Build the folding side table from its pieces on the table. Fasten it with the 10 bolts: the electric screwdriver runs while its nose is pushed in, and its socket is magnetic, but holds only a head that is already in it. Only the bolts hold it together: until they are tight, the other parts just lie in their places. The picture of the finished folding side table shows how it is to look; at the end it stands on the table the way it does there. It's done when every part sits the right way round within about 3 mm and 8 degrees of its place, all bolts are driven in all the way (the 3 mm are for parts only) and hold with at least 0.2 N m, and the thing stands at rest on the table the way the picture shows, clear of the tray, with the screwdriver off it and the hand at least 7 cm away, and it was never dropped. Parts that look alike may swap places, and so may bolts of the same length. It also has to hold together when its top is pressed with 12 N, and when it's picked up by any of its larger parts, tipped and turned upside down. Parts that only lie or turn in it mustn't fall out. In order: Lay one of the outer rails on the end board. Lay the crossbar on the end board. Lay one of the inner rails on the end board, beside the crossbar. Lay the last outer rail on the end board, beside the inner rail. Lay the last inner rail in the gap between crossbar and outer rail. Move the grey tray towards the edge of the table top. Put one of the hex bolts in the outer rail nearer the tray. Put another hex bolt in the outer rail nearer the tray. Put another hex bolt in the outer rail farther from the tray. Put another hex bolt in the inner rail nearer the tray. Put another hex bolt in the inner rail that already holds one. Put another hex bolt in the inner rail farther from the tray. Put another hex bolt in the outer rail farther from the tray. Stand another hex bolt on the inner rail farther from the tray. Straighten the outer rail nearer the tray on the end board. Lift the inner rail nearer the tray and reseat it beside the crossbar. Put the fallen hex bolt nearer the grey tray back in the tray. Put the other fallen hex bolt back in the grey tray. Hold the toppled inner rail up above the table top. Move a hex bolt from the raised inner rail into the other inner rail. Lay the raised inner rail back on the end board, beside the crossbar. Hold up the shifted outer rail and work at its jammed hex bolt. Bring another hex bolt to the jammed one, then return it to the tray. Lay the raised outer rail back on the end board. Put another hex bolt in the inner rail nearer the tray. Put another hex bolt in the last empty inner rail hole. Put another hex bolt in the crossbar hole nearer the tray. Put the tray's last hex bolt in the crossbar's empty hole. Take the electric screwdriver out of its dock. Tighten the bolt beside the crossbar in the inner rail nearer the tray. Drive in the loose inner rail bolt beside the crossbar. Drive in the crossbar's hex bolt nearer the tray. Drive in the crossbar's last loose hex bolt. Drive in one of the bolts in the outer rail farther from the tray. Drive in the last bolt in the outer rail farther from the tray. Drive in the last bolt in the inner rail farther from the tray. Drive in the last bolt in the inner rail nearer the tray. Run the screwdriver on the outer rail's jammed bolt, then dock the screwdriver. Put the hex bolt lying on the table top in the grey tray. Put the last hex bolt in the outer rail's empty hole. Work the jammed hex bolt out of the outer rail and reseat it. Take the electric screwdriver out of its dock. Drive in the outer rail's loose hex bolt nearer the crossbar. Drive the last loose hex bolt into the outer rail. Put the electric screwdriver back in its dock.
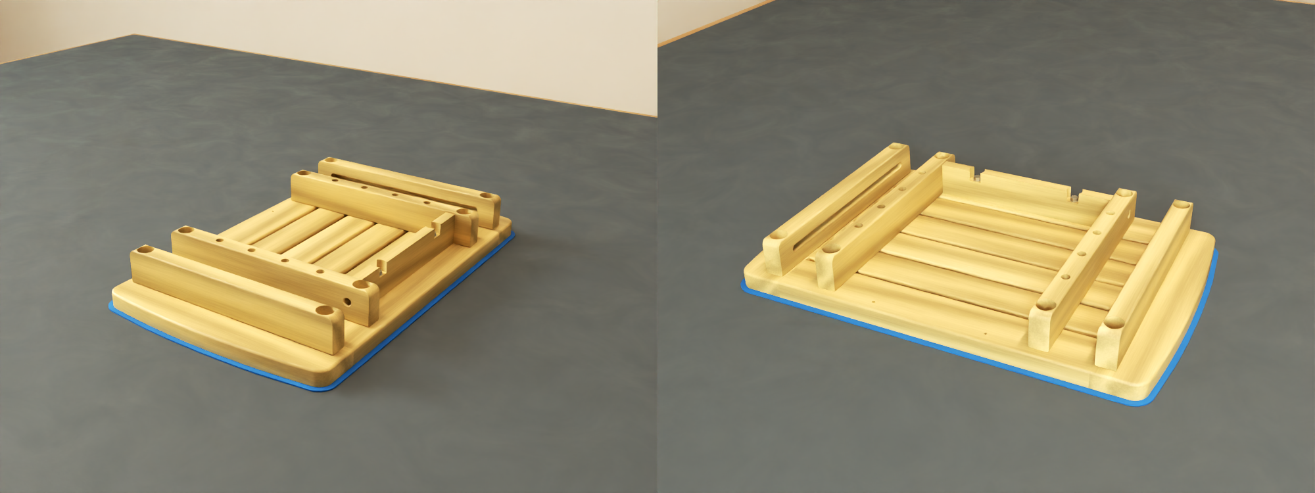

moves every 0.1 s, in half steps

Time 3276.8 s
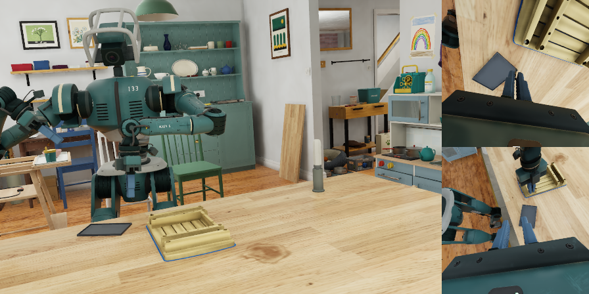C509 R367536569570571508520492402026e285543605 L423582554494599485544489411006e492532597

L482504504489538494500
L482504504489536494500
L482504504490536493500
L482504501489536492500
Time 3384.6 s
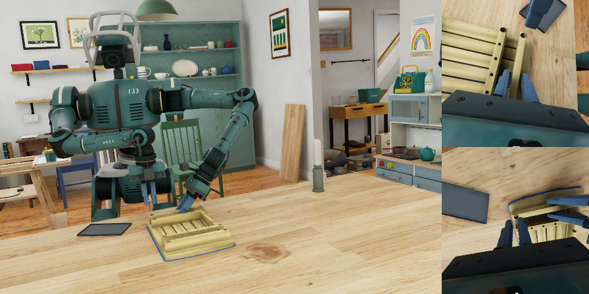C509 R437590556500600499594500533013e366539579 L458603563440577478465499594026e524517626

hold
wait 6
L500500500500500500474
hold
hold
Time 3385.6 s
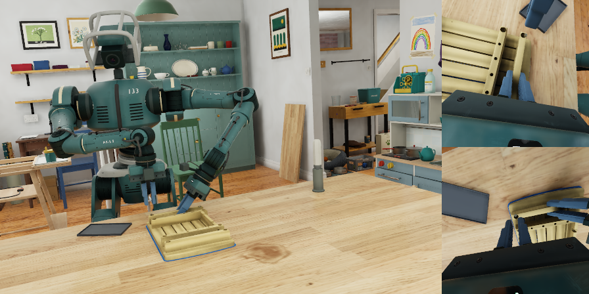C509 R437590556500600499594500533013e366539579 L458603563440577478465499594013e524517626

hold
hold
hold
hold
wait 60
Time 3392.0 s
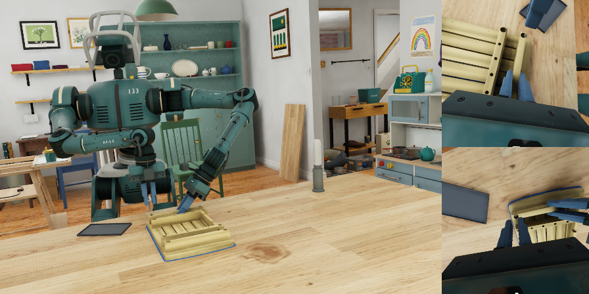C509 R437590556500600499594500533013e366539579 L458603563440577478465499594013e524517626

hold
hold
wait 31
R500504500500496500500
R499514502501486498500
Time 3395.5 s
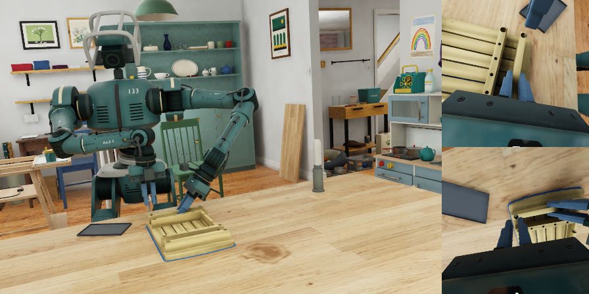C509 R437591556500600499593500536013e366539579 L458603563440577478465499594013e524517626

R499524502501484498500 L500502500
R500526500500490500500 L500504500
R500524500
R500520500
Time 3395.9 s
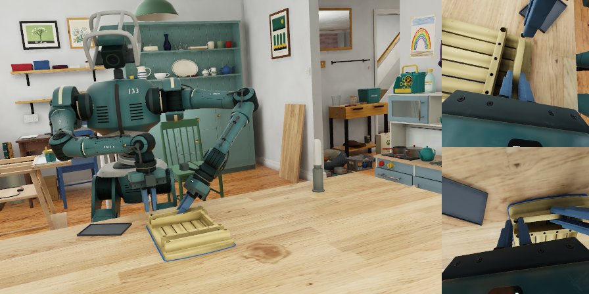C509 R437596556500600500591500542013e365541580 L458603563440577478465499594013e524518626

R500514500
R500508500
hold
hold
hold
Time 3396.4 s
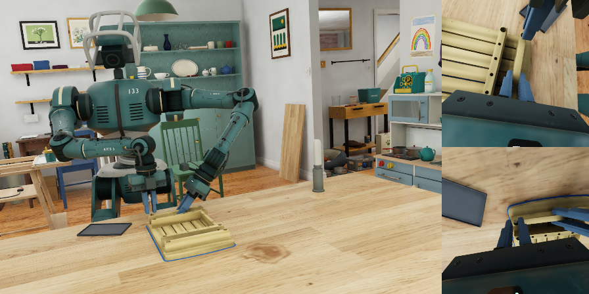C509 R437598556500600500591500542013e365542580 L458603563440577478465499594013e524518626

hold
hold
hold
hold
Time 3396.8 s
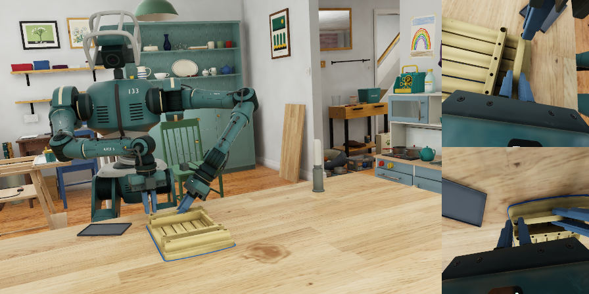C509 R437597556500600500591500542013e365542580 L458603563440577478465499594013e524518626

hold
hold
hold
hold
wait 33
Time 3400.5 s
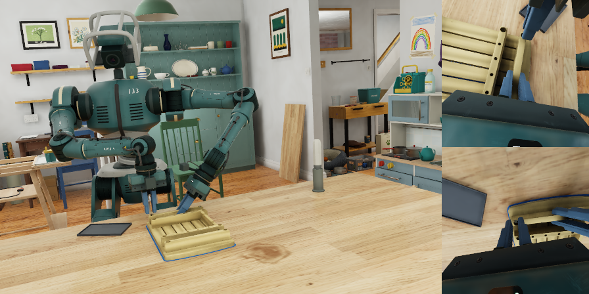C509 R437597556500600500591500542013e365542580 L458603563440577478465499594013e524518626

hold
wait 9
R500504500
R501506498
R501506498
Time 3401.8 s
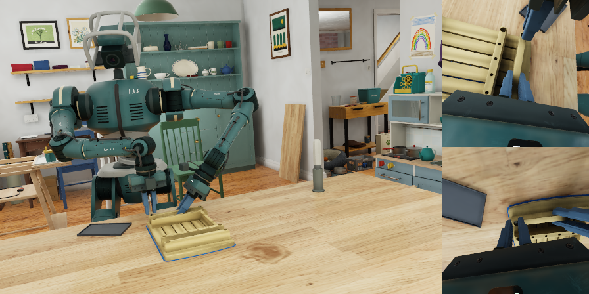C509 R437598556500600500591500542013e366542580 L458603563440577478465499594013e524518626

R502504501
R502504501
R500504500
R500504500
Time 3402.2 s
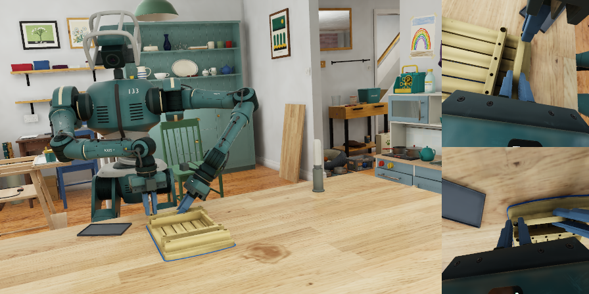C509 R437599556500600500591500542013e366543580 L458603563440577478465499594013e524518626

hold
R501502498
R501502498
R500502500
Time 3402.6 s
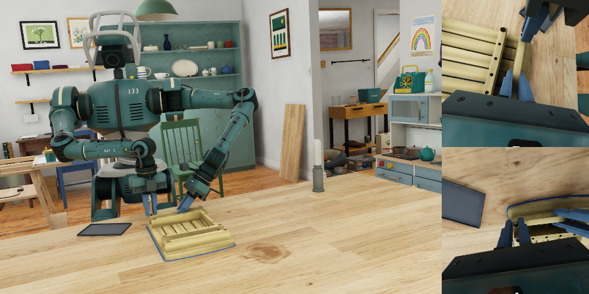C509 R437599556500600500591500542013e366543581 L458603563440577478465499594013e524518626

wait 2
R500502500
hold
R500500500 L500500500
hold
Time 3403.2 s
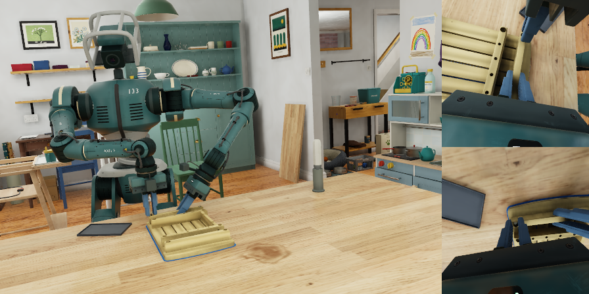C509 R437599556500600500591500542013e366543581 L458603563440577478465499594013e524518626

hold
hold
hold
hold
